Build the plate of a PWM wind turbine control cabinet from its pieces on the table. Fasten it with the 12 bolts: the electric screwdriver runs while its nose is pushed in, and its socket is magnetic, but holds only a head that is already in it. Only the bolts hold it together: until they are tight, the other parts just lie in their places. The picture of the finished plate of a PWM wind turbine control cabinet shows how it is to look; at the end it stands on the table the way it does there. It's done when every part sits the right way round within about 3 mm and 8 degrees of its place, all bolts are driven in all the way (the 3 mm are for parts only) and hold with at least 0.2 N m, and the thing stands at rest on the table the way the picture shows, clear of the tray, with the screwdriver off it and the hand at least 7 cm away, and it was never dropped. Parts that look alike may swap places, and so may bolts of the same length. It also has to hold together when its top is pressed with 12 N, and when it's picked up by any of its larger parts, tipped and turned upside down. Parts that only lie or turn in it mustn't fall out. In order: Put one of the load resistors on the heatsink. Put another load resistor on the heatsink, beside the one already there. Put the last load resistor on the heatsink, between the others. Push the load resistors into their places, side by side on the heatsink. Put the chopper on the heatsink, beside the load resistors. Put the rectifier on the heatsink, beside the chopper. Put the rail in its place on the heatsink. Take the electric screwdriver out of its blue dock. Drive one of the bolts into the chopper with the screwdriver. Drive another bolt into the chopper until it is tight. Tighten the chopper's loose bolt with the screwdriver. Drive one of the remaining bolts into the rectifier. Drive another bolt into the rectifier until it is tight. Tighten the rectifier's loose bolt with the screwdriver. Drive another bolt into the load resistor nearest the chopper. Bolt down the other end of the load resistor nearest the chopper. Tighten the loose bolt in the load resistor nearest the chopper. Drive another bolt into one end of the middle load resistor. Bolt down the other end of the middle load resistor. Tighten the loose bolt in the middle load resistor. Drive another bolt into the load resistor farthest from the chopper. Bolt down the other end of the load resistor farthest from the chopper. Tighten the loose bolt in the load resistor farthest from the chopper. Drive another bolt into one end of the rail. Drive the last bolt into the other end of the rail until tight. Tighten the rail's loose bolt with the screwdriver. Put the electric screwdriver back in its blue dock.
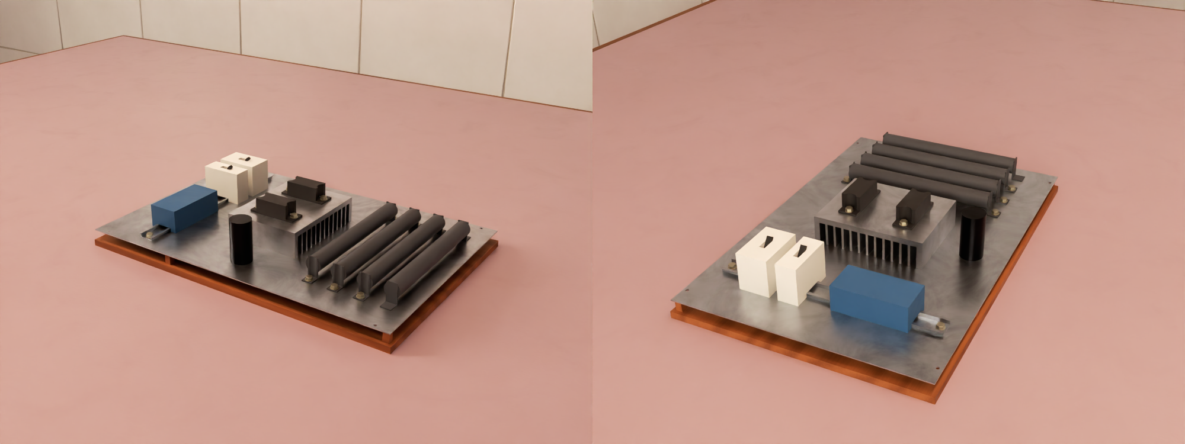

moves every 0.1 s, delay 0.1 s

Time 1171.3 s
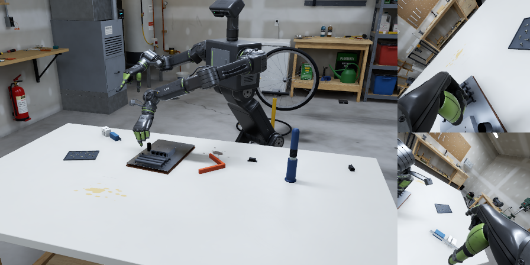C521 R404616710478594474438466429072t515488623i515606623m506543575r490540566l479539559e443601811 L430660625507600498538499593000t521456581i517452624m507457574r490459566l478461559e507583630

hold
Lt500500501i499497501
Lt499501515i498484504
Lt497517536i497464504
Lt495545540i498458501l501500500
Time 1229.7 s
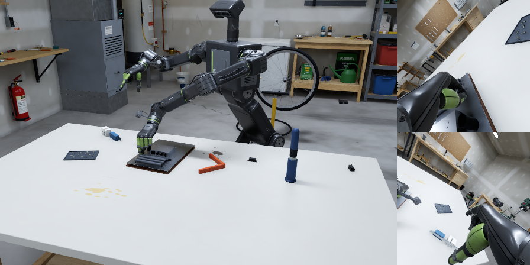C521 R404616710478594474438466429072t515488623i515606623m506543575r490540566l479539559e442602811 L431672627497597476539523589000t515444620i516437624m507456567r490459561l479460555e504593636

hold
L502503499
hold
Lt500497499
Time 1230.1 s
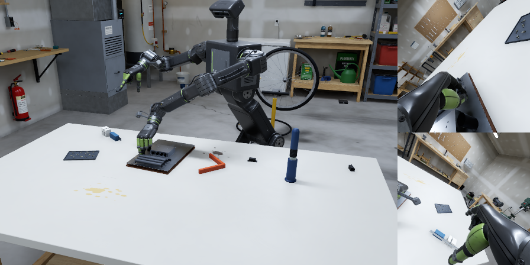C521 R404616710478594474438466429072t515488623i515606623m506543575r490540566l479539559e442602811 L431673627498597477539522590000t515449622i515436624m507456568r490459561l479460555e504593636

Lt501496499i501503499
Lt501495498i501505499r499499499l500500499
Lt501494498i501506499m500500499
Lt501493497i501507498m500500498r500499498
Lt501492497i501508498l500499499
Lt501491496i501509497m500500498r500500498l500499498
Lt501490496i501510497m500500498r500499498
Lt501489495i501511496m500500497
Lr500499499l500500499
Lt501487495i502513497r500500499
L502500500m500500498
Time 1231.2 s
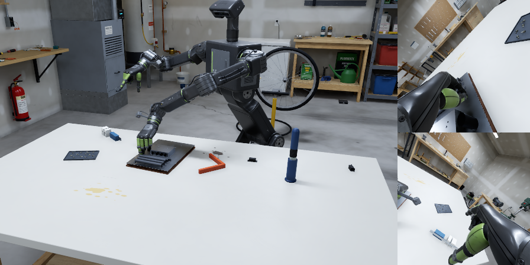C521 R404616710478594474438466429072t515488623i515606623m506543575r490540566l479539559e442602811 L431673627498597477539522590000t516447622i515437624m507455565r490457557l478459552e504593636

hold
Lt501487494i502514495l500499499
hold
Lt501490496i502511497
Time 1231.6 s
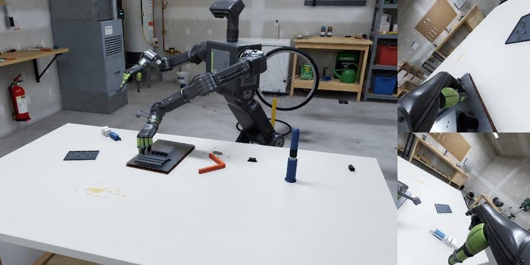C521 R404616710478594474438466429072t515488623i515606623m506543575r490540566l479539559e442602811 L431672627498597477539523589000t516445622i516438624m507454564r490457556l478458551e504593636

Lt500499500i501505499m500501500l501501501
Lt499501500i500504499m500502502r500501502l501501502
Lm500502503r500501503l501501503
Lm500502504r500501503
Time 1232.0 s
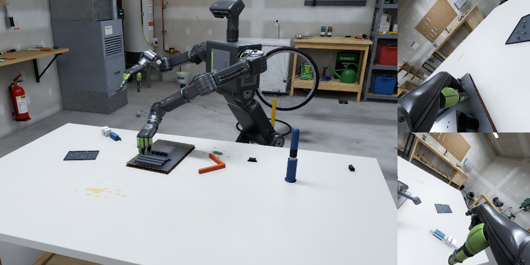C521 R404616710478594474438466429072t515488623i515606623m506543575r490540566l479539559e442602811 L431672627498597477539523589000t516447623i515438625m506455565r490458558l478459552e504592636

Ll500501502
Lr500500501
hold
Lm500500502r500500501
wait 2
L503501500i501505499
hold
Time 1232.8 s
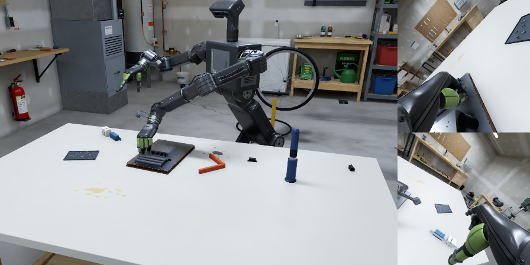C521 R404616710478594474438466429072t515488623i515606623m506543575r490540566l479539559e442602811 L431672627498597477539522589000t516447623i515437625m506456567r490459561l478460555e504593636

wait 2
Lt500496499i501507498r500500499
Lt500495498i501508498m500500499
Lt500493497i501509497r500500498l500499499
Li501509497
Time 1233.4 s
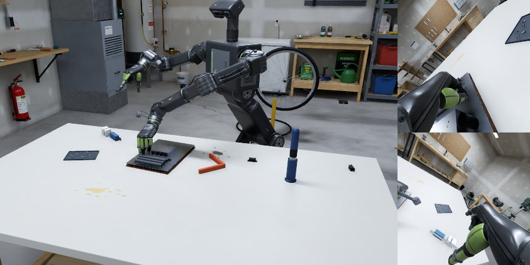C521 R404616710478594474438466429072t515488623i515606623m506543575r490540566l479539559e442602811 L431672627498597477539522589000t516447623i516437625m506455567r490459560l478460555e504593635

Lt499496498i501507498m500500499
Lt499500500i501503500m500501500
Li500503500m500501501r500500501l501501501
Lt499499500
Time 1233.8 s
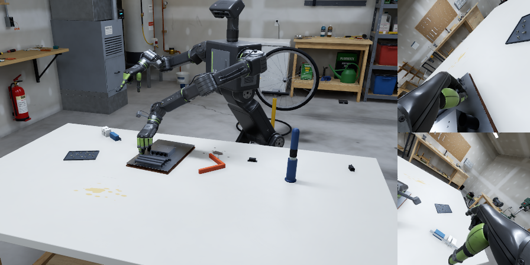C521 R404616710478594474438466429072t515488623i515606623m506543575r490540566l479539559e442602811 L431672627498597477539523589000t516447622i516437625m506456567r490459559l478459554e504592635

L502502501
Lt500496499m500500501r500500501
Lt500495498i501506498
Lt500493497i501507498m500501500r499500500
Lt500492497i501508498r499500499l500499499
Lt500492497i501510498m500501499r500499498
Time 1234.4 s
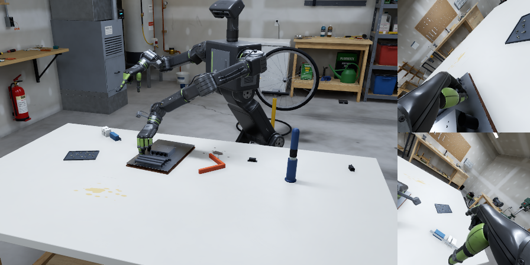C521 R404616710478594474438466429072t515488623i515606623m506543575r490540566l479539559e442602811 L431672627498597477539522590000t516448623i515437625m506455567r490459561l479460555e504593636

Lt500491497i502511497m500500498l500499499
Lt500490495i502512496r500499498l500500499
Lt500489495m500501498l500500499
Lt500495498i501506499
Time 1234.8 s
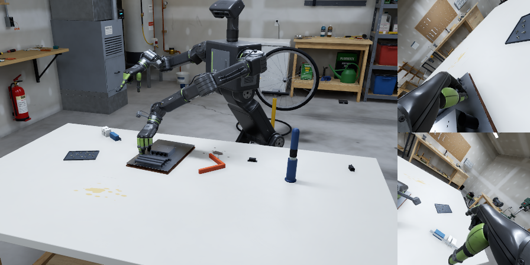C521 R404616710478594474438466429072t515488623i515606623m506543575r490540566l479539559e442602811 L431672628498597477539523589000t516447623i516438625m506454566r490458559l478459553e504593636

Lt499500500i500503499m500501500r500500501
Lm500501501r500501502l501501501
Lt500500499m500501502l501501502
Lt500501499i501505499
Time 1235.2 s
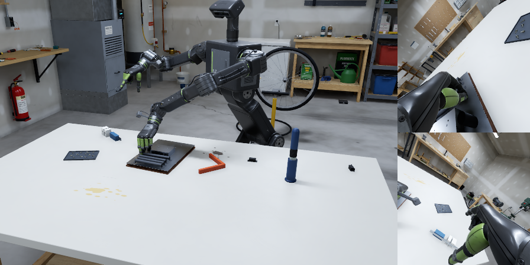C521 R404616710478594474438466429072t515488623i515606623m506543575r490540566l479539559e442602811 L431673628498597477539522590000t516447623i516439624m506455566r490458559l478459553e504593636

Lt500499498i501506498m500501500
L501500499t500498498i501507498m500500499l500499499
Lt500496498i501507498r500499499
Lt500495498i501508498m500499499
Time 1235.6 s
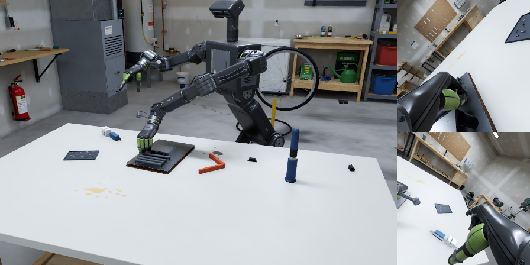C521 R404616710478594474438466429072t515488623i515606623m506543575r490540566l479539559e442602811 L431673628498597477539522590000t516448622i516441624m506456567r490458559l479459554e504593636

Lt500494497i501508497m500500498r500499498l500500499
Lt500493497i501509497m500500498l500500499
Lt501492496i502510496m500500498r500500498l500499498
Lt501491496i502511496r500500498
Lm500499498
Lr500499499
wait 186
L501498500
L501499500
hold
hold
hold
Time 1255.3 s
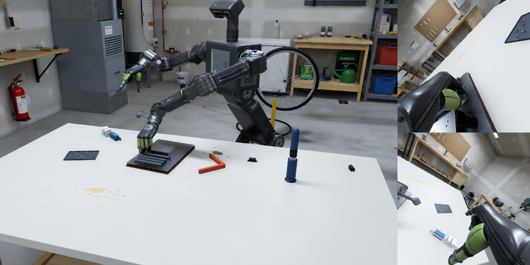C521 R404616710478594474438466429072t515488623i515606623m506543575r490540566l479539559e442602811 L431673628498597477539522590000t516448621i516441624m506455563r490457556l479458551e504593636

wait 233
L501498500
L501496500
L499492500
L498488500
L498484501
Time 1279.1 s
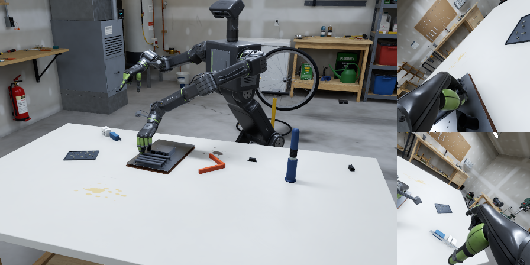C521 R404616710478594474438466429072t515488623i515606623m506543575r490540566l479539559e442602811 L430671628498597477538522590000t516448621i516441624m506455563r490457556l479458551e504592635

L499481502
L499485501
hold
hold
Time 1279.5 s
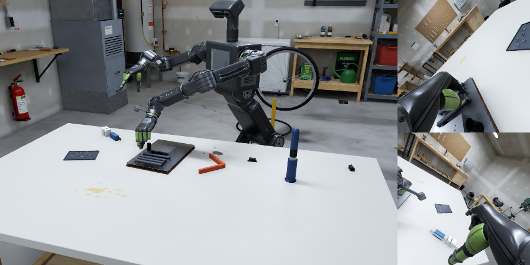C521 R404616710478594474438466429072t515488623i515606623m506543575r490540566l479539559e442601811 L429665628498597477539522590000t516448621i516441624m506455563r490457556l479458551e504589634

hold
hold
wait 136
L499500493
L495502484
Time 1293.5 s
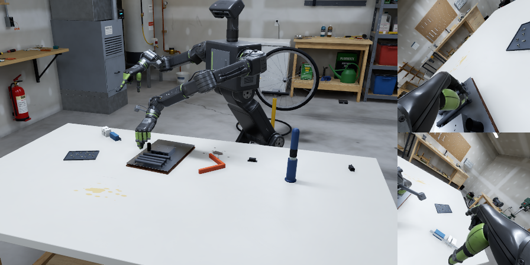C521 R404616710478594474438466429072t515488623i515606623m506543575r490540566l479539559e442601811 L429665628498597477539522590000t516448621i516441624m506455563r490457556l479458551e504589634

L494507482
L496512488
L498512493
L500508496
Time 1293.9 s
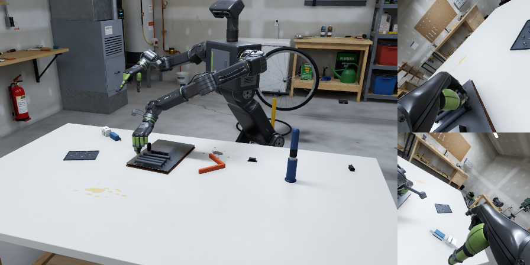C521 R404616710478594474438466429072t515488623i515606623m506543575r490540566l479539559e442602811 L427669622498597477539522590000t516448621i516441624m506455563r490457556l479458551e504592636

L501505497
L502505498e498502504
L502503498
L503500499
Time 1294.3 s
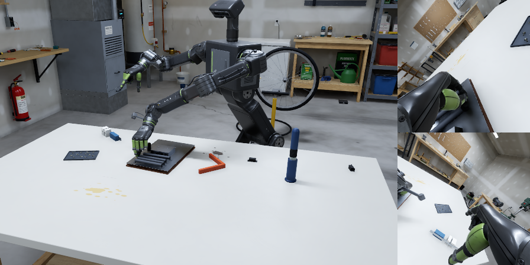C521 R404616710478594474438466429072t515488623i515606623m506543575r490540566l479539559e442601811 L427672621498597477539522590000t516448621i516441624m506455563r490457556l479458551e504594637

L505500499
L505499498
L504499498
L505499498
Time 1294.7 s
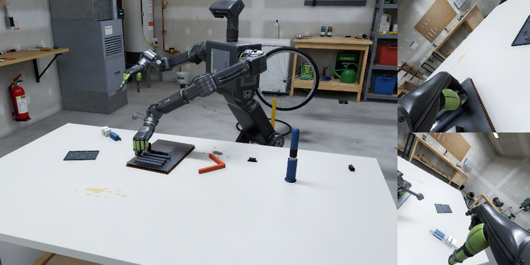C521 R404616710478594474438466429072t515488623i515606623m506543575r490540566l479539559e442601811 L428672620498597477539522590000t516448621i517441624m506455563r490457556l479458551e504593636

hold
hold
L502499500
Lt503493497i501510496
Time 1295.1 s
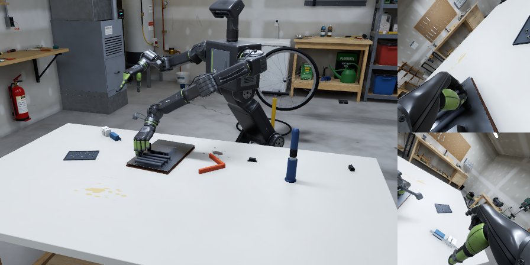C521 R404616710478594474438466429072t515488623i515606623m506543575r490540566l479539559e442601811 L428672620498597477539522590000t513447621i517442624m506454563r490457556l479458551e505593635

L500498500
L499497500
L499496501
L500494501
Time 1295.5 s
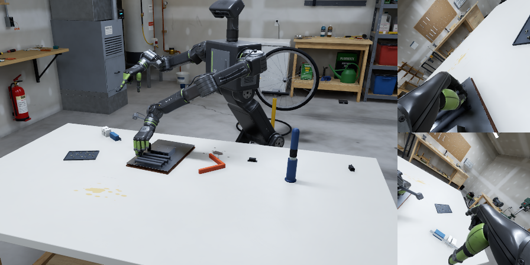C521 R404616710478594474438466429072t515488623i515606623m506543575r490540566l479539559e442601811 L428672620498597477539522590000t512446620i517443623m506455563r490457556l479458551e505593635

L500490501
L500486500
L500482500
L501479501
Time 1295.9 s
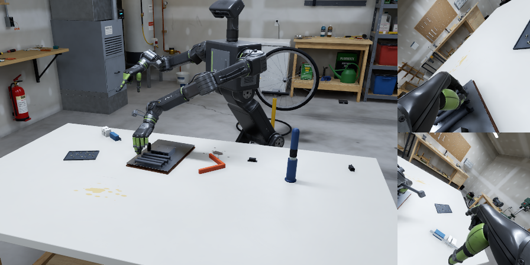C521 R404616710478594474438466429072t515488623i515606623m506543575r490540566l479539559e442601811 L427668620498597477539522590000t512446620i517443623m506455563r490457556l479458551e505591635

L501483501
hold
L501498500
hold
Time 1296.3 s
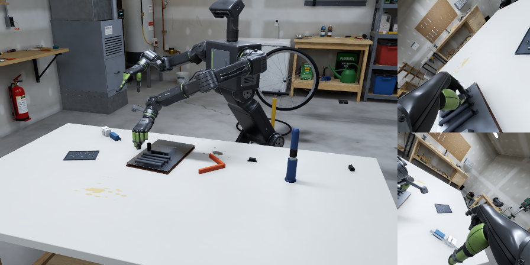C521 R404616710478594474438466429072t515488623i515606623m506543575r490540566l479539559e442601811 L427663621498597477539522590000t512446620i517443623m506455563r490457556l479458551e505588633

hold
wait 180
L503495499500502500500t505498499i501506498m500501501r500501501
L506490497501506499500t504508502i500502500m500501505r500502505l500502504e506488489
L510490494501510499500t503524504i498492502m500501507r500504507l499501506
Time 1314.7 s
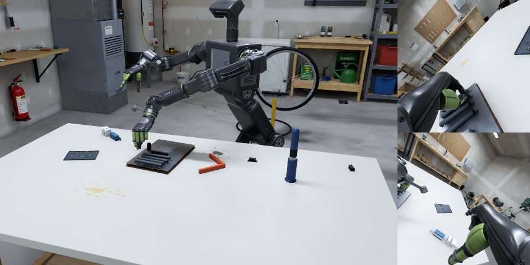C521 R404616710478594474438466429072t515488623i515606623m506543575r490540566l479539559e442601811 L428661621498597477541522589000t512447620i517443623m506455563r490457557l479458551e506587632

L514494493501513499500t503519504i498494502m500502508r500502507l500502507
L516498492502515498500t502519502i499490501r500500506
L516500491502517497500t501505500i500499500m500501503
L516500492502518498500t500508500i500494500m500500502
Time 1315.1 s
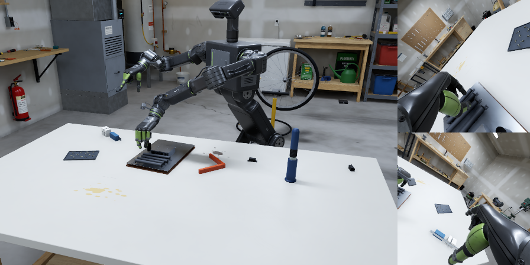C521 R404616710478594474438466429072t515488623i515606623m506543575r490540566l479539559e442602811 L433660618496598480559519579009t515470625i515435625m506457572r490460565l479461559e513582623

L516500493503517498500t500502500i500498500m500499502e523490481
L516500493503517498500t500507500i500494500
L516501493502517498500t500502500i500498500
L516501493502517498500t500506500i500495500
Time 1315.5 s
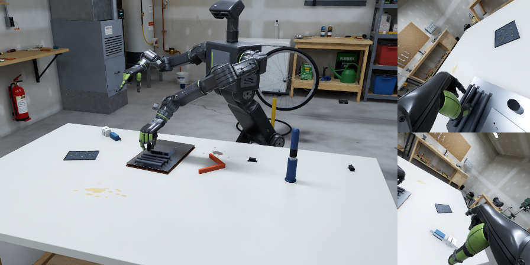C521 R404616710478594474438466429072t515488623i515606623m506543575r490540566l479539559e442602811 L439660615494599485578514561017t515476624i515430625m506457574r490459566l479461559e524578614

L515501493502517498500t500503500i500498500
L515500492502517498500t500505500i500496500
L516501491502518497500t500502500e521497490
L516500492502518497500t500504500i500496500e521499491
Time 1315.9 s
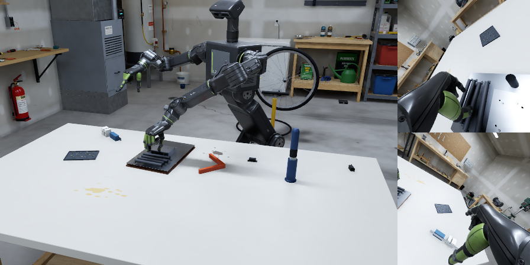C521 R404616710478594474438466429072t515488623i515606623m506543575r490540566l479539559e442602811 L446661612494599489591510539024t515480624i515427625m506457574r490459566l479461559e534576609

L516500492503517498500t500502500e519498492
L515500493503517498500t500504500i499497500e515495495
Re499503499 L515501493502517498500t500502500e509491497
L513500493502516498500t500504500i500497500e503487499
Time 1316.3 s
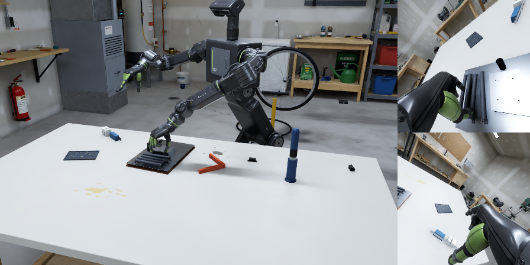C521 R404616710478594474438466429072t515488623i515606623m506543575r490540566l479539559e443600811 L452661609495600494599505514029t515484624i515423625m506457574r490459566l479461559e542574605

Re497506498 L513501494501513498500e502491500
L509495494501512499500t500503500i500497500
L513502495501514497500t500502500i500497500
L512497494501516499500i500498500
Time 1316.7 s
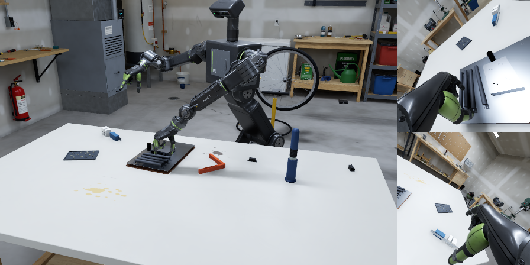C521 R404616710478594474438466429072t515488623i515606623m506543575r490540566l479539559e443602811 L457662606497600496600503494034t515487624i515420625m506457574r490459566l479461559e544571605

L516502493502516498500t500503500i500498500
L515501493502515498500i500498500
L512500495502513498500i500498500
L510500496501511499500
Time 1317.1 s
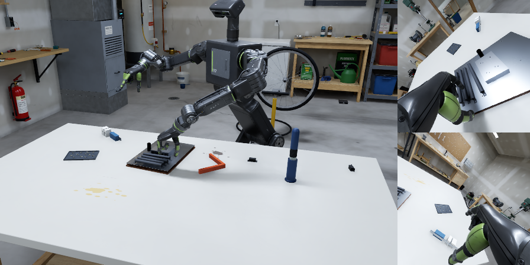C521 R404616709478594474438466429072t515488623i515606623m506543575r490540566l479539559e443601811 L463662603499600499596501472038t515490624i515417625m506457574r490459566l479461559e552580603

L507499498501507499500
hold
L501499500
hold
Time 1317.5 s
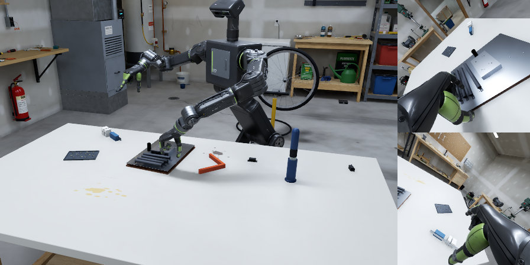C521 R404616710478594474438466429072t515488623i515606623m506543575r490540566l479539559e443601811 L465662602500600501593500464039t515490624i515416625m506457574r490459566l479461559e554583603

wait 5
Lt501494498i500505501
Lt503477488i500516502
Lt505470473i501527501
Lt505475461i502528499l499500500
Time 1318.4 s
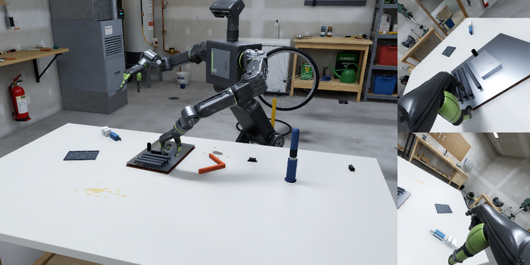C521 R404616710478594474438466429072t515488623i515606623m506543575r490540566l479539559e443601811 L465662602500600501593500464017t517474618i515426627m506457574r490459566l479461559e554583603

Lt503489469i502520497
Lt501498484i501511498
Lt500500494
Lt500500498
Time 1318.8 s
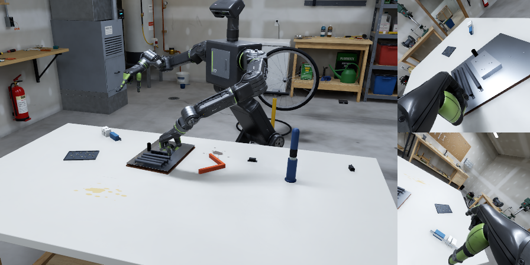C521 R404616710478594474438466429072t515488623i515606623m506543575r490540566l479539559e443601811 L465662602500600501593500464000t521456582i517451625m506457574r490459566l478461559e554583603

hold
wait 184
L500500501
L500507500
L500513500
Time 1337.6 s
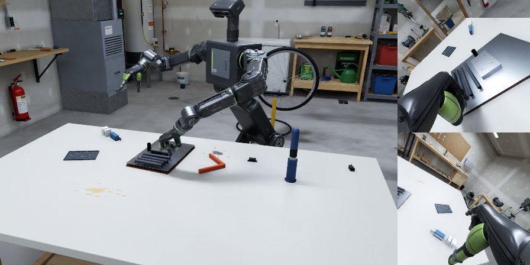C521 R404616710478594474438466429072t515488623i515606623m506543575r490540566l479539559e443601811 L464663602500600501593500464000t521456581i517453624m506457574r490459566l478461559e554583603

L500515500
L500513500
L501509501
L501505501
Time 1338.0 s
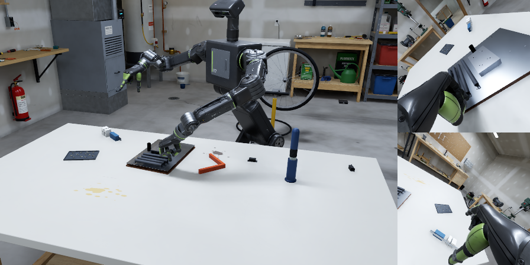C521 R404616710478594474438466429072t515488623i515606623m506543575r490540566l479539559e443601811 L464669602500600501593500464000t521456581i517453624m506457574r490459566l478461559e552587604

L501504501
L501503501
L500501501
L499499502
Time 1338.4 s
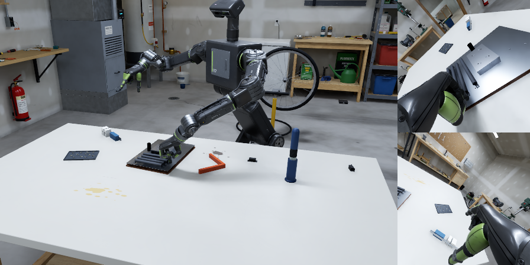C521 R404616710478594474438466429072t515488623i515606623m506543575r490540566l479539559e443601811 L464671602500600501593500464000t521456581i517453624m506457574r490459566l478461559e552589604

L499499502
L499499503
L499499503
L499498503
